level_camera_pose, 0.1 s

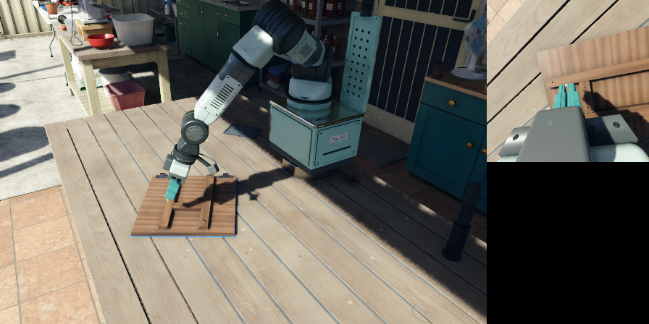R -206 634 931, -36 93 -2, 3 3 100, 6. Camera 729, 0 49 87, 100 0 0
R448659483464593498503503600006

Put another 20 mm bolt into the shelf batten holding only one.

R447663474453588500501500600000
